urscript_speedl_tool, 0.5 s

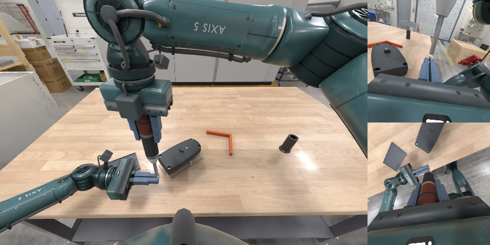R -79 209 215, 0 100 0, 99 0 -17, 34. L -88 397 215, 100 6 0, 0 0 -100, 2. Base. Head 0 39. Camera 1273, 0 63 78, 100 0 0

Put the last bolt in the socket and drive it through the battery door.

speedl(in_tool([0.001, 0.001, 0.031, 0.00, 0.00, 0.00]), a=5) # right
rq_move(255) # right
speedl(in_tool([0.001, 0.000, 0.000, 0.00, -0.01, 0.00]), a=5) # left
rq_move(243) # left
set_base([0.000, 0.000, 0.000])
set_head([0.00, 0.00])
